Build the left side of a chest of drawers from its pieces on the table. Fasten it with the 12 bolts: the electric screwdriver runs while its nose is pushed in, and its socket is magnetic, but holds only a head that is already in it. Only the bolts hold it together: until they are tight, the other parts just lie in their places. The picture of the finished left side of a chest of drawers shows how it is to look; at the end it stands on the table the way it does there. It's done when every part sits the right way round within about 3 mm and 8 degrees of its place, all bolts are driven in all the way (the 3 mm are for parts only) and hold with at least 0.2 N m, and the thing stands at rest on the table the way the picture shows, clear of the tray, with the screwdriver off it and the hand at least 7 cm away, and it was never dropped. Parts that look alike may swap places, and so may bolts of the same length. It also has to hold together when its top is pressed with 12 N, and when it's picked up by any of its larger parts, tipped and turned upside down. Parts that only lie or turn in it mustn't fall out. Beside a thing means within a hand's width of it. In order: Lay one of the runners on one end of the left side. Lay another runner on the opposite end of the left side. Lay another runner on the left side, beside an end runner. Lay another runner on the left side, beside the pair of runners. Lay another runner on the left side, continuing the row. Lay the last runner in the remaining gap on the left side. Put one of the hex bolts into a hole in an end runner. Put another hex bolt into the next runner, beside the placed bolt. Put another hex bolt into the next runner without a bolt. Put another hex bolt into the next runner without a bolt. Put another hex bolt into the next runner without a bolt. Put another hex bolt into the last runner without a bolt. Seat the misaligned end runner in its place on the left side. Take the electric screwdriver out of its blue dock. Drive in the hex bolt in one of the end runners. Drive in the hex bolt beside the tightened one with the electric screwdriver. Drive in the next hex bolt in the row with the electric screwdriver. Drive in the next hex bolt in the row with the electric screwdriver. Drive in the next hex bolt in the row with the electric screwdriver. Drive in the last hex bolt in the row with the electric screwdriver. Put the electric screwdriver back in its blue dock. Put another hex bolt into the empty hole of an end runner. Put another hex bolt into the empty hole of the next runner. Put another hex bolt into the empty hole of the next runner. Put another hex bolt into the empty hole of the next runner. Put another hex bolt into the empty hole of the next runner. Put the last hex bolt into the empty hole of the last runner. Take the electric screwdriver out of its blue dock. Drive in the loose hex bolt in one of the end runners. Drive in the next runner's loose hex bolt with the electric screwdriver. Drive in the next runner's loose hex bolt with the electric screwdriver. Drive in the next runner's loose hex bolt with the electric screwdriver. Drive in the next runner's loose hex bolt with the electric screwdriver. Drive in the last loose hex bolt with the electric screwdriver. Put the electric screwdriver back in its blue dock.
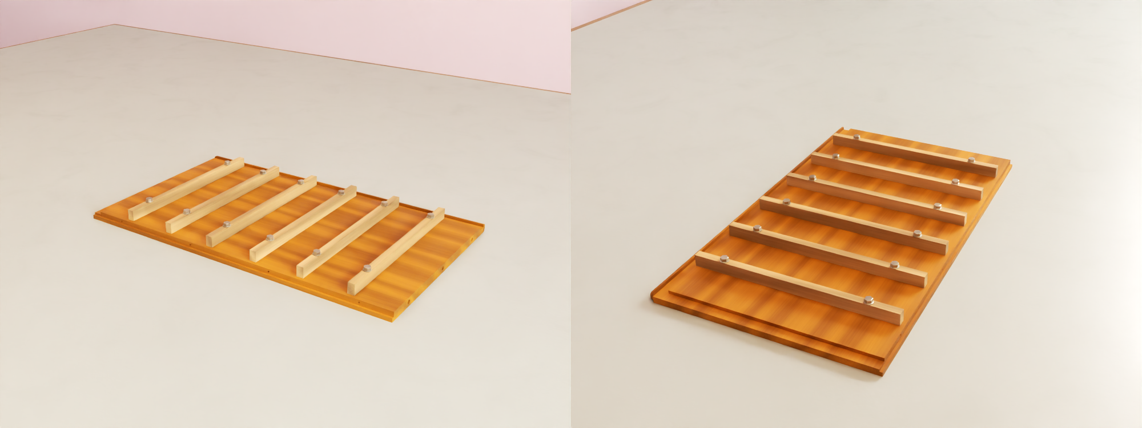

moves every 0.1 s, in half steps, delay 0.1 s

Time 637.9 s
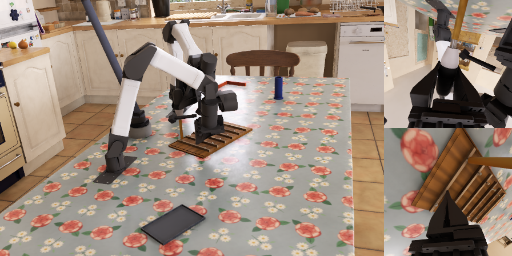C523 R491655579495593537488463592000 L473621588430517431570499428036

L493490494
L494490490
L495490487
L499490486498502501500
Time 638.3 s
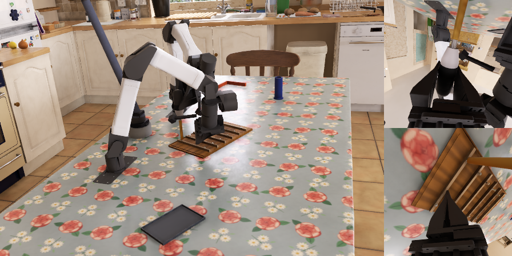C523 R491655579495593537488463592000 L473621588430518430571500429036

L506490487
L510490492496504500500
L506488500
L500488506
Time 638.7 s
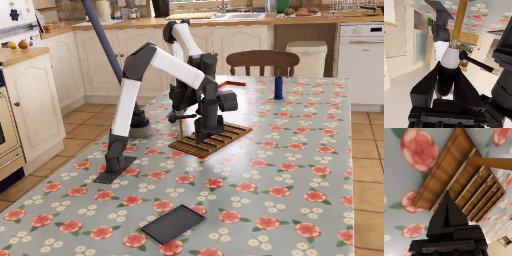C523 R491655579495593537488463592000 L474621588430518431570501429036

L500488506493502498500
L499488509
hold
hold
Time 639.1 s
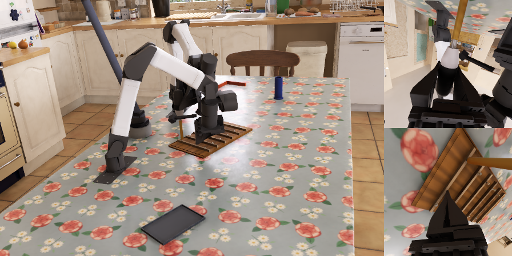C523 R491655579495593537488463592000 L473621588430518431570500428036

hold
hold
hold
L500498506498500501500
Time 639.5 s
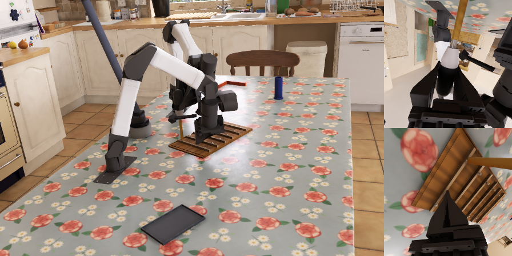C523 R491655579495593537488463592000 L473621588430518431570500428036

L502514510506498504500
L502534516516494507500
L502558523525492509500
L501580530534488510500
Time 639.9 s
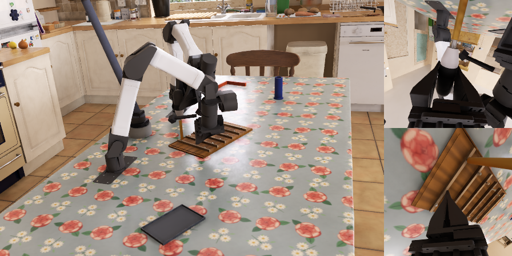C523 R491655579495593537488463592000 L473621588430517431570500429036

L501600536544486513500
L500612539549486515500
L499614541552486516500
L499614541
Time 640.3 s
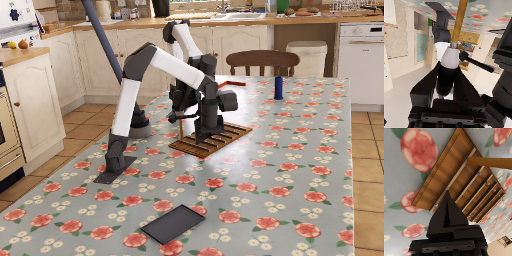C523 R491655579495593537488463592000 L473622588430517431570499429036

L499614541
hold
L499614541553486515500
hold
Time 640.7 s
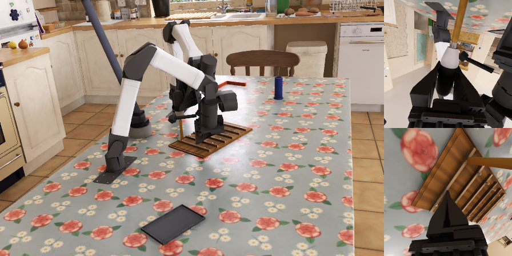C523 R491655579495593537488463592000 L473622588430517431570500429036

L500614543
hold
hold
hold
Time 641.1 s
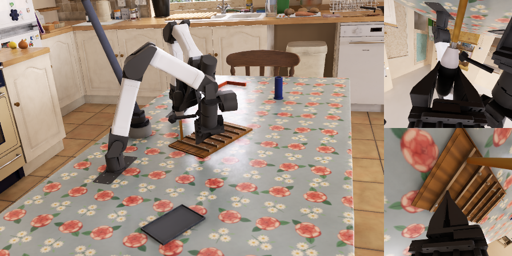C523 R491655579495593537488463592000 L474622588430517431570500429036

L499614541
hold
hold
hold
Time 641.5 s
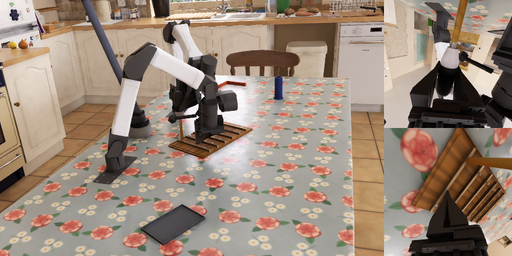C523 R491655579495593537488463592000 L474623588430517431570500429036

hold
hold
L499614541
hold
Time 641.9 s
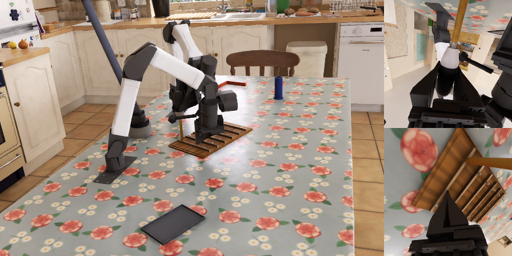C523 R491655579495593537488463592000 L474623588430517431570500429036

hold
hold
L500614543
hold
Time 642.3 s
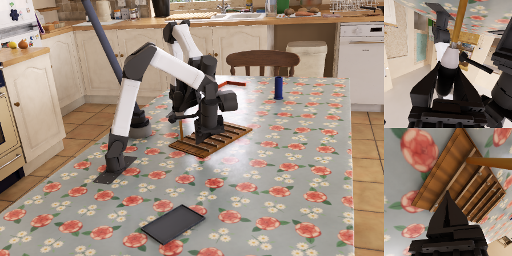C523 R491655579495593537488463592000 L474623588430517431570500429036

hold
L498614544
hold
hold
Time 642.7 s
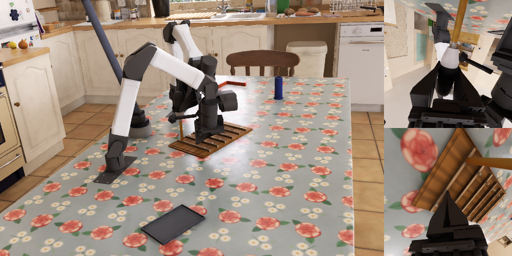C523 R491655579495593537488463592000 L474623588430517431570500429036

hold
L499614541
hold
hold
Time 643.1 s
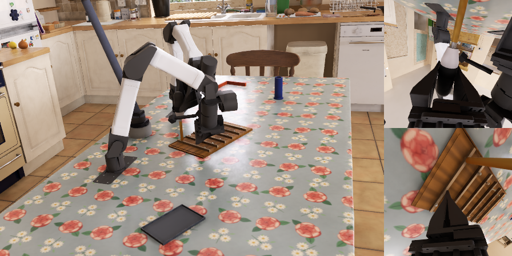C523 R491655579495593537488463592000 L474623588430517431570500429036

hold
hold
L498614544
hold
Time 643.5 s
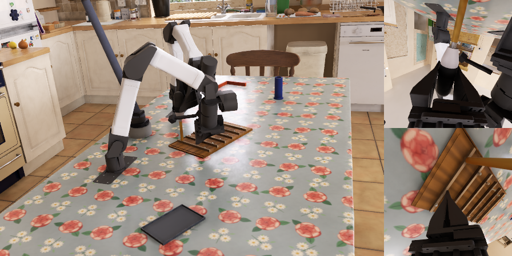C523 R491655579495593537488463592000 L474623588430517431570500429036

hold
hold
hold
hold
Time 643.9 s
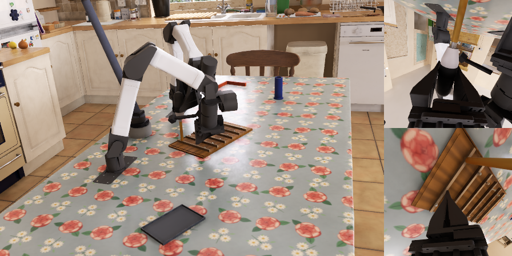C523 R491655579495593537488463592000 L474623588430517431570500429036

hold
hold
hold
hold
